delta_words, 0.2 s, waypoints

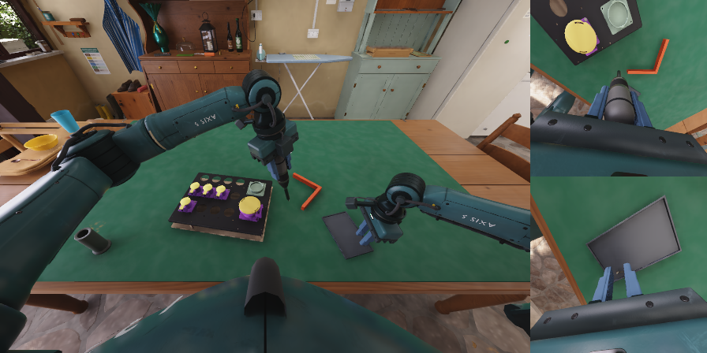R 291 497 253, -6 100 -1, 2 1 100, 20. L 43 314 350, 24 97 6, 73 -22 64, 35. Base. Head 0 44. Camera 539, 0 70 72, 100 0 0

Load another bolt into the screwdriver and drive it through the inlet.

R right 10 down 13 near 1 tipaway 1 cw 1 tipright 4 L left 32 up 4 away 84 cw 19 tipleft 11 close 10 B500500500
